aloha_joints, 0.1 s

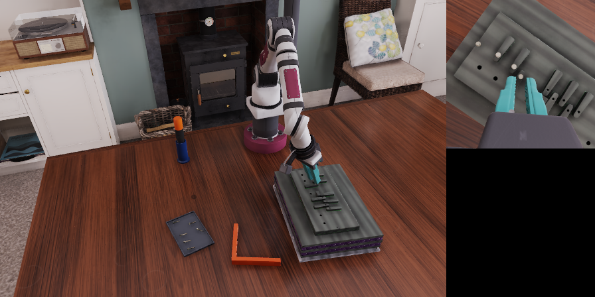R joints 10 37 95 1 74 -156, 392 12 886, -14 36 -92, 92 39 1, 12. Camera 1127 -416 1604, -79 17 -59, 25 97 -5
[0.175, 0.642, 1.651, 0.017, 1.292, -2.726, 0.15]

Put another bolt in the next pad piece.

[0.178, 0.630, 1.635, -0.001, 1.328, -2.729, 0.15]
